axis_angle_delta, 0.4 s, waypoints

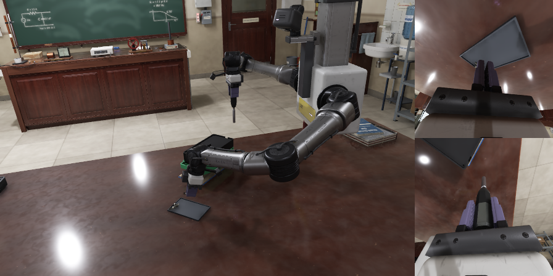R 395 -191 331, 0 -1 -100, 14 -99 1, 29. L 635 261 69, 24 -5 -97, -11 99 -8, 4. Base. Camera 592 1327 779, -3 -91 -41, -100 6 -6

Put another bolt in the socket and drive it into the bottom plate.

right position: 2.2 14.5 0.6; rotation: 0.89 -0.44 0.13 0.3; gripper: 0.0
left position: -6.5 -2.5 1.0; rotation: -0.14 -0.89 -0.43 23.5; gripper: 0.6
base: 0.0 0.0 0.0
